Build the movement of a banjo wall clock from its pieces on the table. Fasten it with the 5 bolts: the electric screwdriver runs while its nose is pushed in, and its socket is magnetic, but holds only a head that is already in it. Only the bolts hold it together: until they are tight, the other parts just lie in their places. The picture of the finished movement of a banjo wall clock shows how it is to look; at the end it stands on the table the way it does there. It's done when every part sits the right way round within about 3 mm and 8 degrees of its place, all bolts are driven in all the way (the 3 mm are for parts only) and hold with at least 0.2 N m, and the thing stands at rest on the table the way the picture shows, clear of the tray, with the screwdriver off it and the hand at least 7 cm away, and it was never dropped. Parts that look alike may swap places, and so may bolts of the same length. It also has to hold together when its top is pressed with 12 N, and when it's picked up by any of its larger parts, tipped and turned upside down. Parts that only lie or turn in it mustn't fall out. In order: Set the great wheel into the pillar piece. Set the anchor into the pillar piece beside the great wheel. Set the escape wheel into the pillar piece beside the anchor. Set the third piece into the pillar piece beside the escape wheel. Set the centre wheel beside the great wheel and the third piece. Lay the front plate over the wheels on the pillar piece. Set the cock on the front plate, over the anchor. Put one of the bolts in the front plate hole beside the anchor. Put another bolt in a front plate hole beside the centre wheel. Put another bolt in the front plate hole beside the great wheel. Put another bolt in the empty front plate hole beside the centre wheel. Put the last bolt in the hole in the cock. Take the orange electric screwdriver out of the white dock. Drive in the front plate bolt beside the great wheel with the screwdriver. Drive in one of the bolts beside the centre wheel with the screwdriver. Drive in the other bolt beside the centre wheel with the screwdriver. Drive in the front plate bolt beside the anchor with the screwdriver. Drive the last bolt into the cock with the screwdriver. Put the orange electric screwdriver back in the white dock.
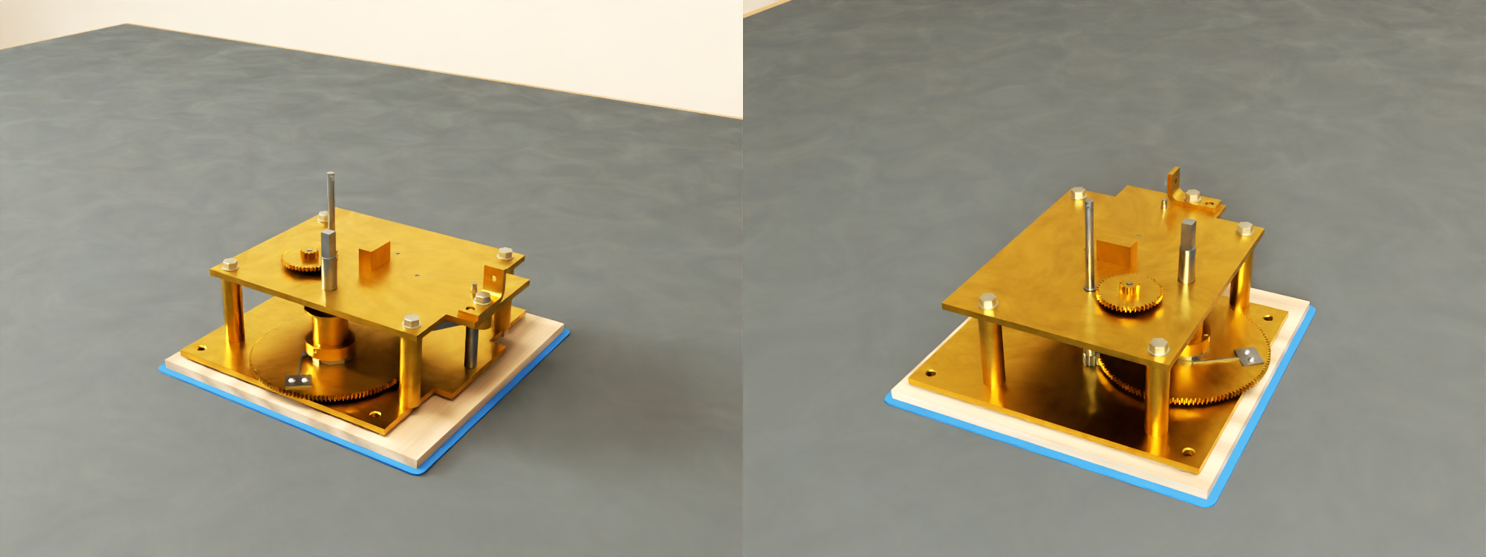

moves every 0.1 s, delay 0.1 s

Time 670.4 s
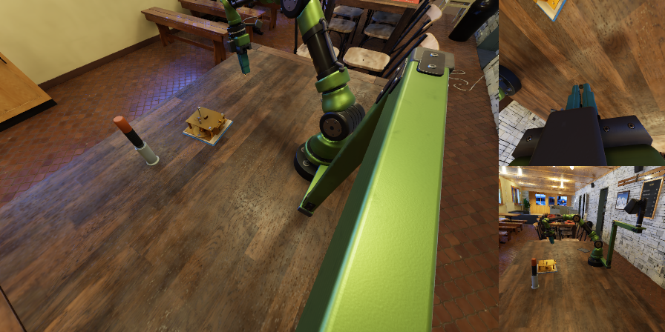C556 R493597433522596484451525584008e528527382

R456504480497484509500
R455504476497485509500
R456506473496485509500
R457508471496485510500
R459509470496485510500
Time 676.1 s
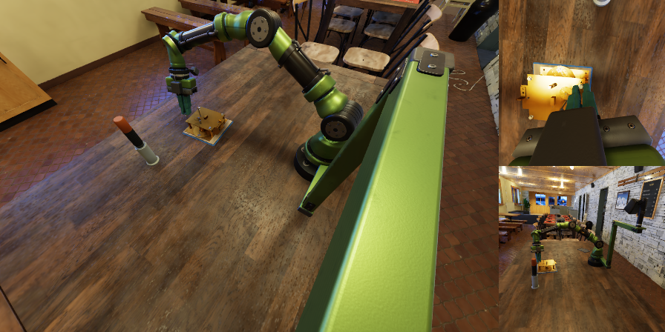C556 R435615388494595470402500520008e509542377

R500503499497500496500
R500505499497500496500
R500506499498500497500
R500504500
R500502500
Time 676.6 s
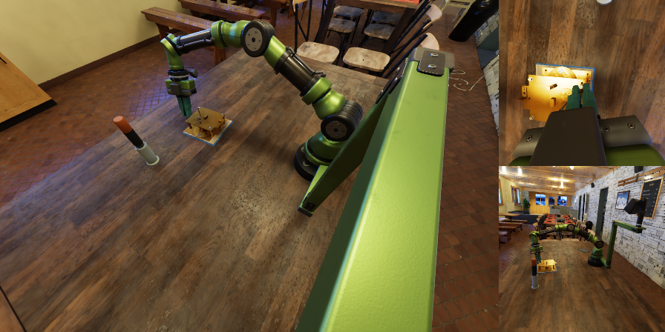C556 R435617387499594466402507520008e506547378

R500501500
R500501499
R500501499
R500501499
hold
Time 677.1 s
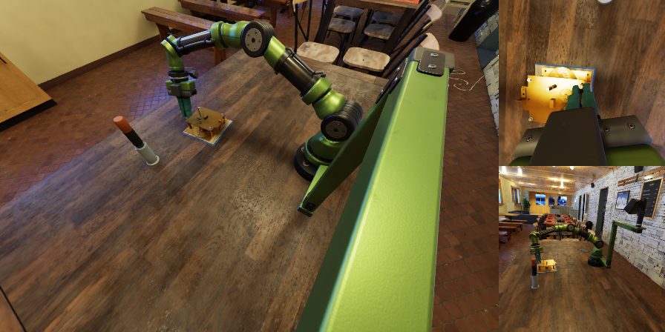C556 R435618387499594466402507520008e506547378

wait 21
R500501500
R500502500
R501503500
R501503500
R500503500
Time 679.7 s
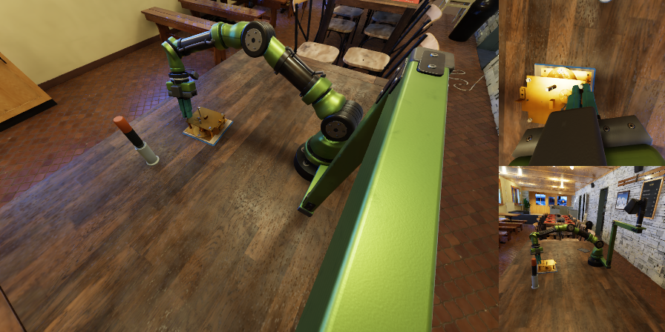C556 R435619387499594466402507520008e506547378

R500503500
R500502500
R500502500
R500503500
R500503500
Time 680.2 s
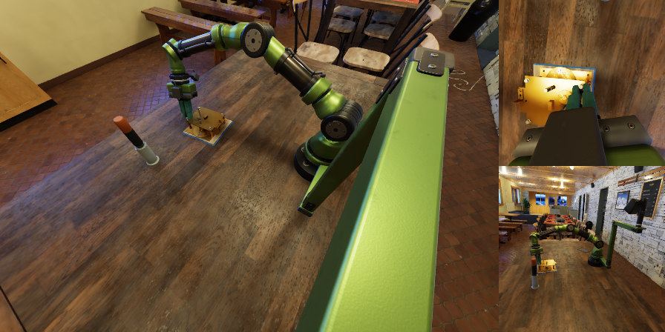C556 R435620387499594466402506520008e506548378

hold
R500501501
R500502501
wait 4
R500503501
hold
hold
hold
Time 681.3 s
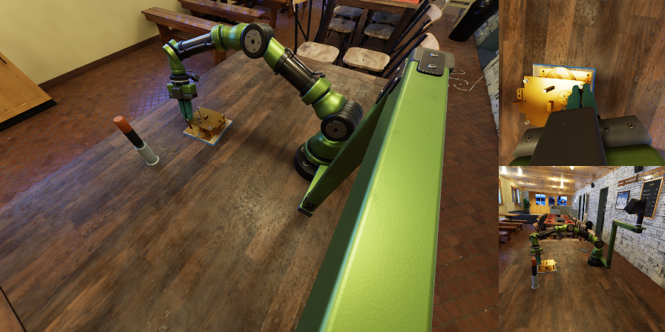C556 R435621387499594465402507520008e505548378

R500502501
hold
hold
R500503501
hold
hold
hold
R500502501
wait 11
R501502501500500500515
R501502501500500500506
hold
hold
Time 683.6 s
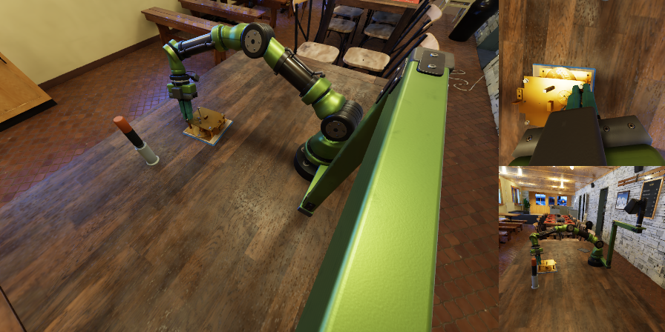C556 R435621387499594465402507520008e505548378

hold
hold
hold
R499499501
R499493502500500500504
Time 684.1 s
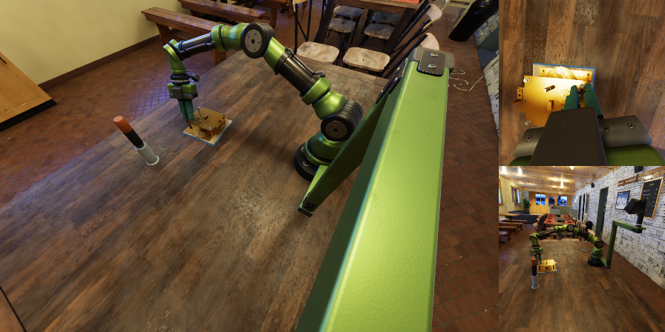C556 R435621387499594465402507520015e505548378

R499486504
R498480505500500500522
R499476505
R501474503500500500511
R501476502
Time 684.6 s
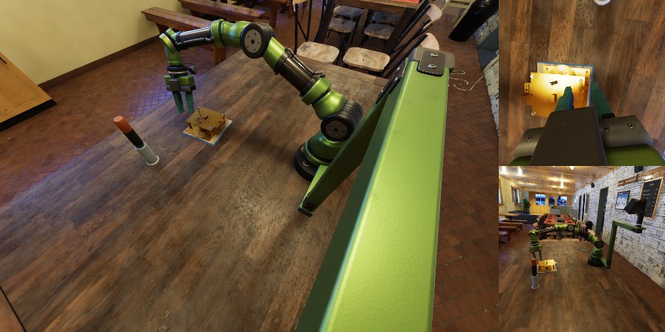C556 R435613389499594465402507520036e505548378

R500482501
R499489500
hold
hold
hold
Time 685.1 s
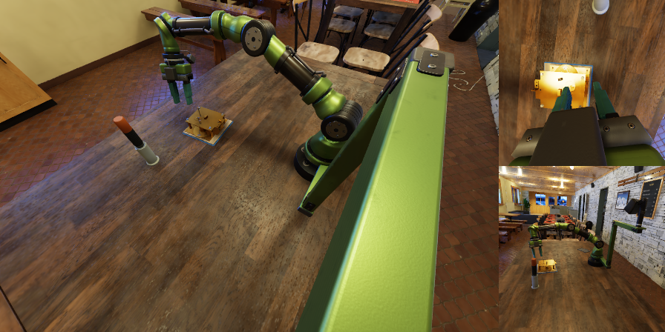C556 R435605390499594465402507520044e506546377

hold
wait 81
R502498503500501499500
R506495508500504498500
R511495515500508496500
R517498522500511494500
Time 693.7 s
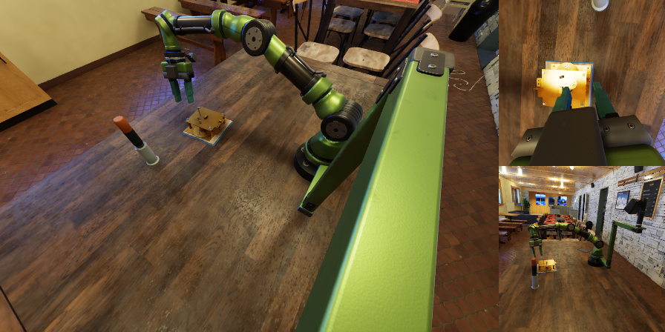C556 R436604391500594465403508523044e506546377

R522501526500514492500
R525503528500516492500
R527505528500516492500
R528507527500516492500
R529507526500517492500
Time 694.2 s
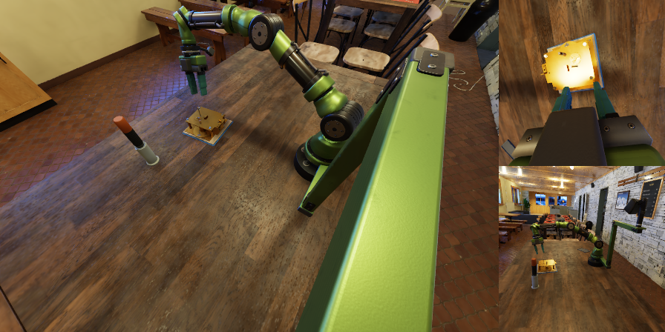C556 R449605406504594465416522549044e511545383

R530508527500517491500
R531508527500517492500
R531508525500517492500
R532507523500517492500
R532507521500517493500
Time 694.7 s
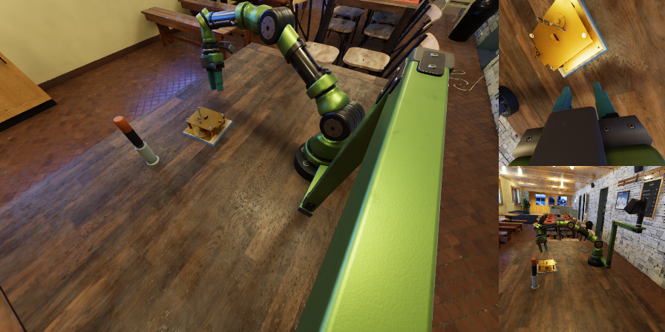C556 R464609419506593463437532571044e517543388

R532506520500517493500
R533505518500517493500
R534504517500517493500
R534504518501517493500
R534504517501517493500
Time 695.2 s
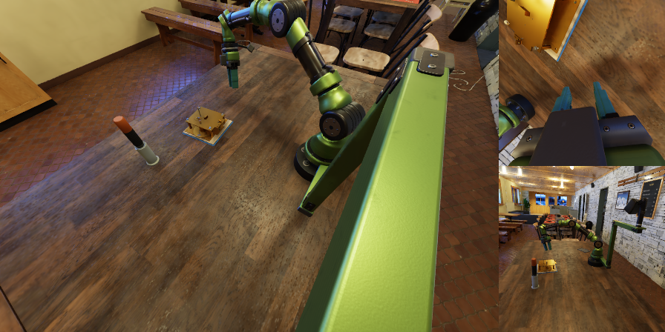C556 R483612431506592461471538588044e525540392

R535505515500517494500
R535506514500517494500
R534506514500518494500
R532506513501518494500
R532506512501517494500
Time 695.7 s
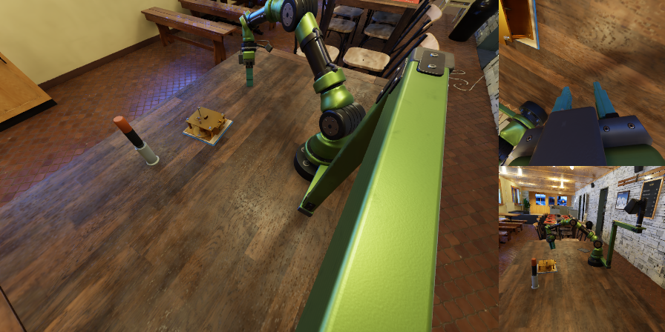C556 R502615439503592461505539592044e532538395

R533504510500517494500
R535503508500518494500
R535502508501518494500
R536502509501517494500
R537501509501517495500
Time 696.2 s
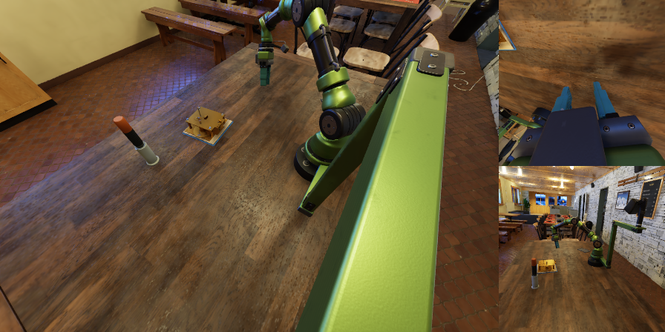C556 R518617443501592461536536586044e539535396

R537501508501518495500
R536500506501518495500
R535499505501518495500
R535498504501518495500
R535499503501518495500
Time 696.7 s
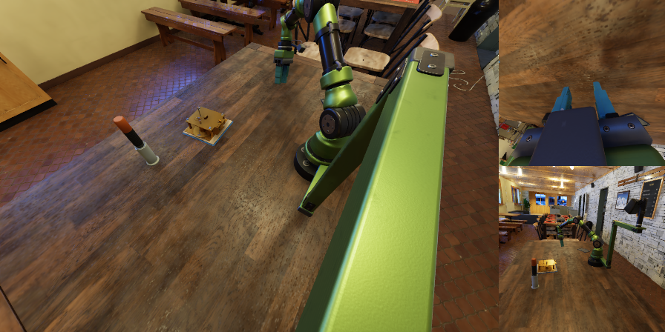C556 R539617448496593463568529567044e546533397

R536500502501517495500
R534501500501517495500
R534500499502518495500
R535498498502518495500
R535497498502518495500
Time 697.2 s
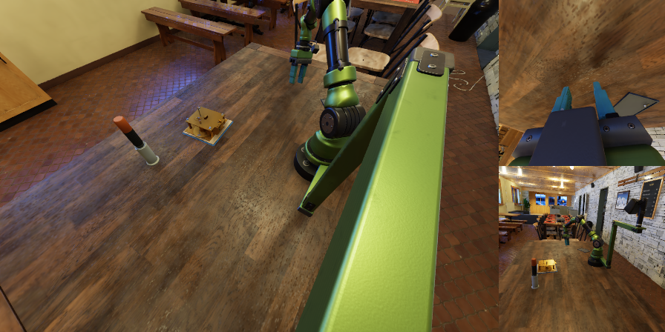C556 R558617448493594468589521541044e552531396

R534498499502518495500
R533498497502518496500
R533498494502518496500
R533499493502518496500
R534499492502517496500
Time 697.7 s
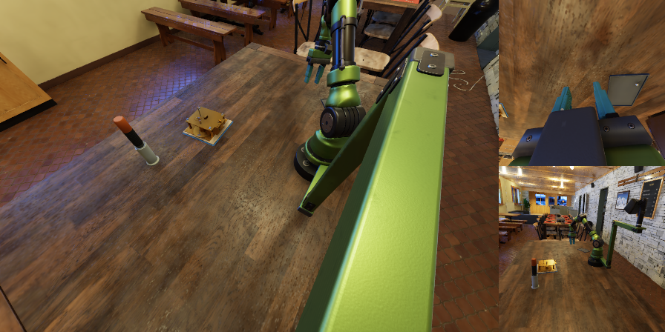C556 R575616446491596473598513513044e557528395

R533499491502517495500
R530499491502518495500
R529499490503518496500
R529498489503518496500
R529499489503518496500
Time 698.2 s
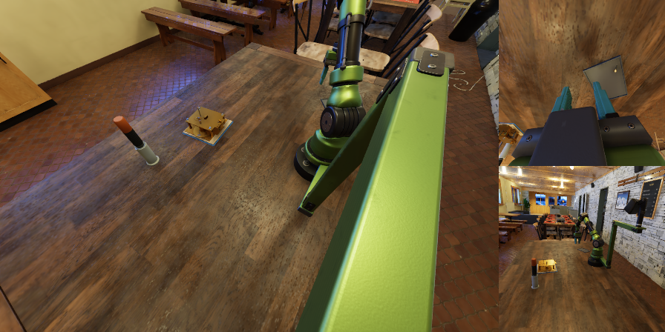C556 R592615441491598481598505480044e562525392

R529501489503518496500
R528504487503517496500
R525505487503515496500
R519507489502512497500
R513509492501509498500
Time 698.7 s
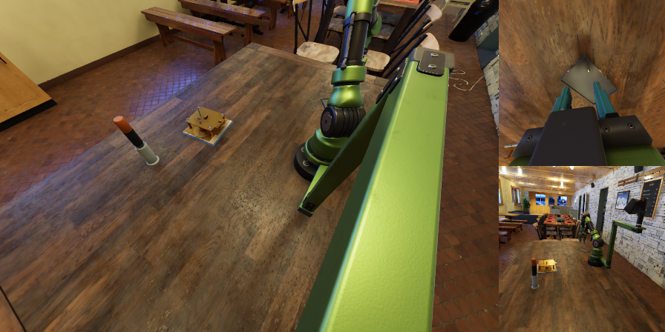C556 R608617434494599490586500448044e565523390

R507508495501505499500
hold
hold
R500500500
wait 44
R500500500500501500489
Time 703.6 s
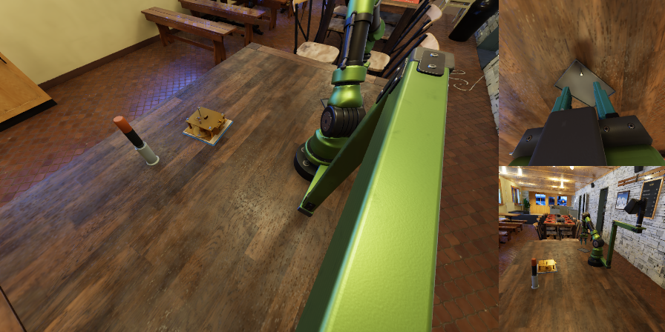C556 R610619433494599491582500443044e566523390

R500505499501500499500
R499512498502500498474
R498518497504500497500
R499522498505500497489e495503503
R499521498504500498500
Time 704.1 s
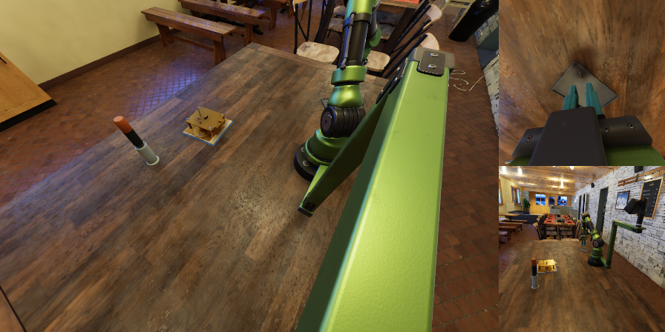C556 R610625432497600495582500443016e565523390

R500518498502500498500
R500513499
R500508500
R500504501
hold
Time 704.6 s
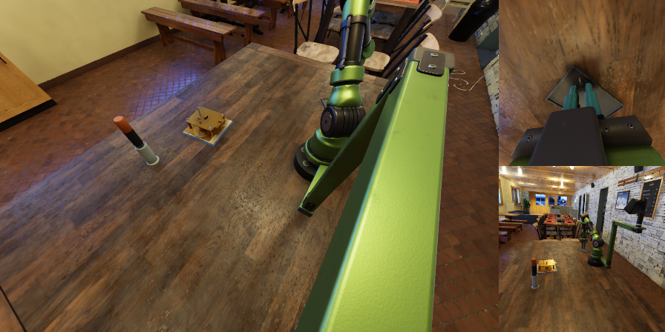C556 R610632431499600498582500443016e564526393

R500501500
R500501500
hold
R500501500
hold
hold
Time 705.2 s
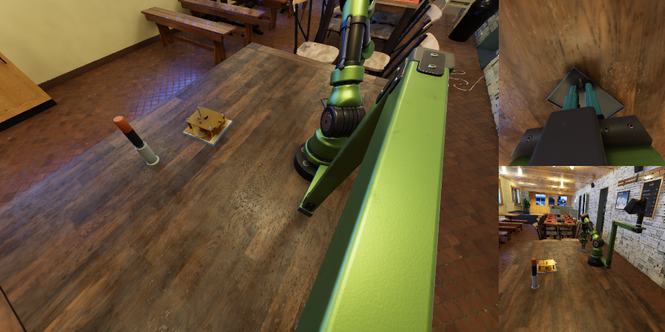C556 R610633432499600498582500443016e565526393

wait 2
R500501500
R499502500
R499503500
R500502500
R500502500
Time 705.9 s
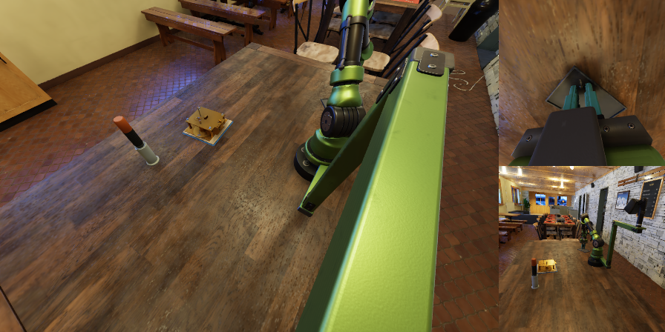C556 R610634431499600498582500443016e565526394

R500502500
R500503499
R500500500
hold
hold
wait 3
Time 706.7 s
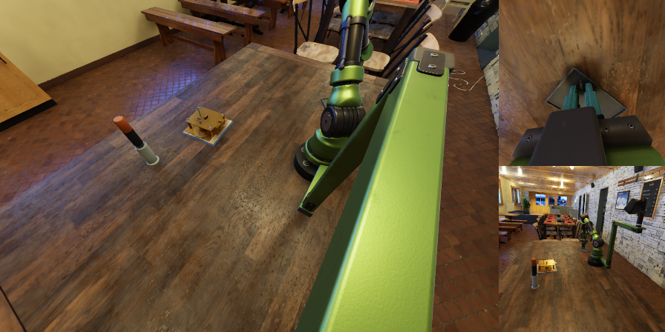C556 R610634431499600498582500443016e565527394

R500500500500500500484
hold
hold
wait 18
R500497500
R499488500
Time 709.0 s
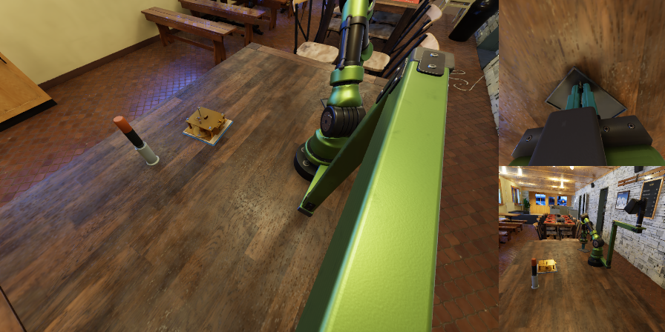C556 R610634431499600498582500443008e565527394

R496479502500498499500
R489472504498494498500
R482470507497489497500
R476476509497485495500
R473483510496484494500
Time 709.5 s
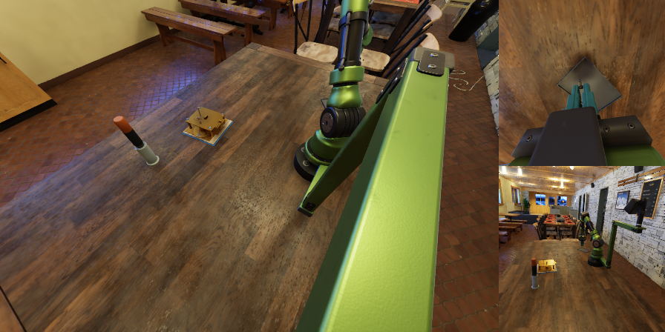C556 R605623433502600496587496450008e560521388

R472487511496483494500
R472489511496483494500
R471491508496483495500
R470493505496483495500
R470495504496483494500
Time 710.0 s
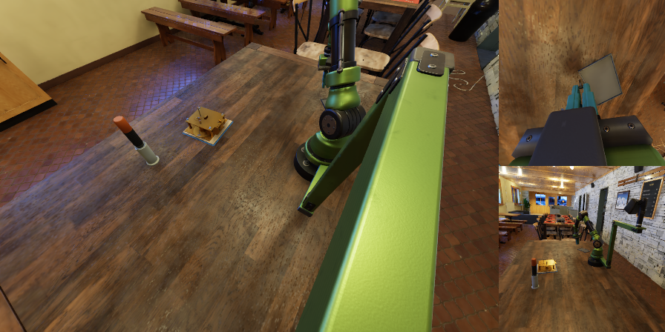C556 R589615439516598492597483483008e550519384

R470496504496483494500
R471496504496483494500
R471496503496483494500
R471496502496483494500
R470496501496483494500
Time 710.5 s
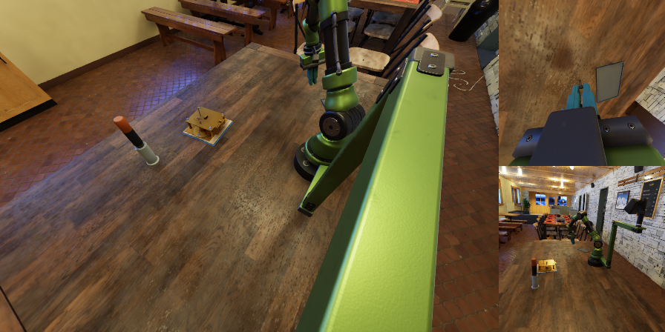C556 R573613440530595493594471516008e541519380

R469496500496483493500
R469496500496483493500
R469496500496483493500
R469496499496483493500
R468497498496483493500
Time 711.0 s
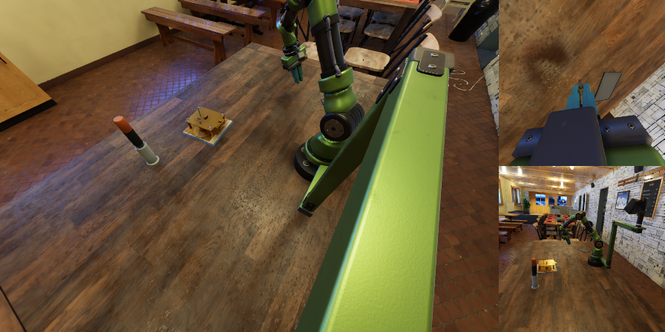C556 R556610441544590498580462547008e533520375

R469498497496484493500
R470498496496484493500
R471497494496483493500
R471498493497483492500
R470498492497484492500
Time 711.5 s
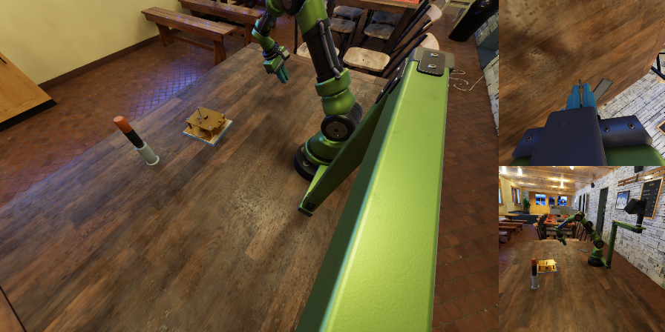C556 R540609438555583507555457572008e525521370

R470498491496484492500
R470497490496484492500
R470497488497484491500e484505484
R470497487497484491500
R471498488497484491500
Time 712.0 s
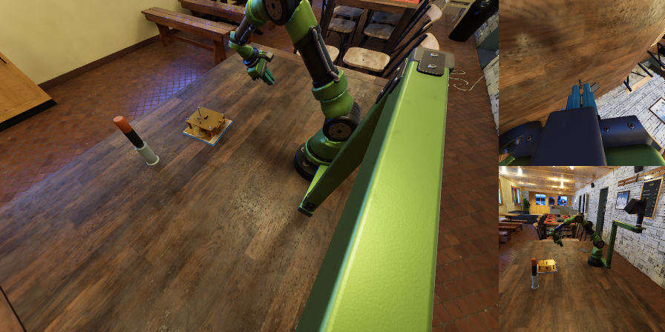C556 R523608432563575520524456586008e518523363

R472499488497484491500
R473500485497484490500
R473500484497485490500
R471499483497485490500
R470499482498484490500
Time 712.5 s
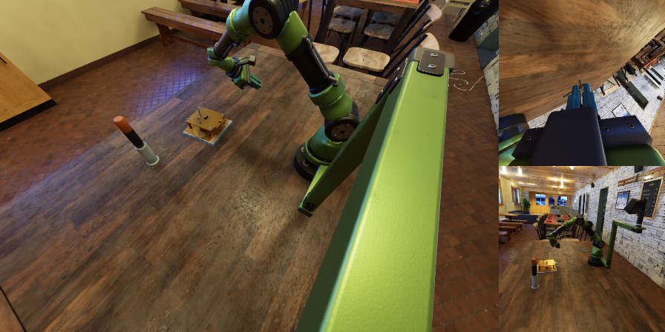C556 R508607425568564536490460591008e511526355

R472499481498484490500
R474499480498485490500
R475499477498485490500
R475500475499485489500
R476500475499486489500
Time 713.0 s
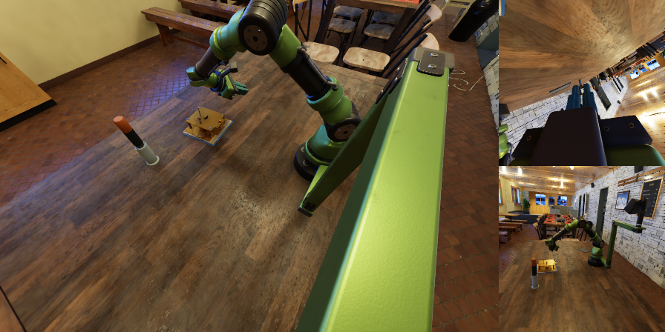C556 R494606413566553554457468584008e506530345

R477500474500486489500
R477500473500485488500
R478501473500485488500
R479502473500486488500
R479503472501486488500
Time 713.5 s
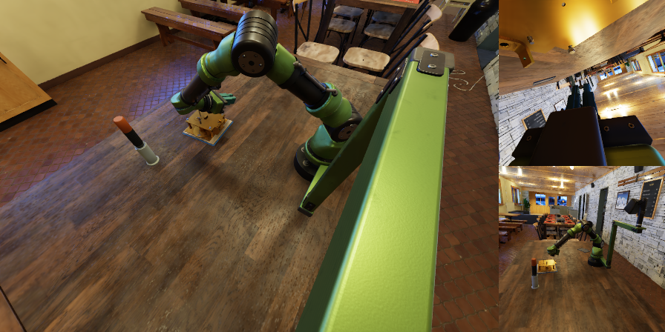C556 R481606399559540571430480569008e502534333

R479502471501486488500
R480502471501487488500
R483503473502488489500
R486504477502490491500
R490506483501493493500
